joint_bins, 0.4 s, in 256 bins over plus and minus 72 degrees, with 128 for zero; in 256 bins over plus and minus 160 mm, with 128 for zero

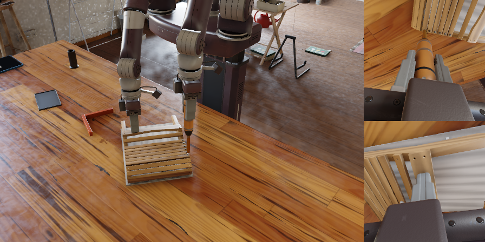R joints -32 52 41 52 6 27 63, 476 82 93, 9 12 -99, -60 -79 -15, 0. L joints 16 25 27 96 0 32 -53, 435 298 241, 0 0 -100, -59 -80 0, 30. Torso joints 799. Base. Camera 1098 860 825, -61 -54 -58, -67 75 0

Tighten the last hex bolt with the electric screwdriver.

128 128 128 128 128 128 128 1 128 128 128 128 128 128 128 53 128 128 128 128
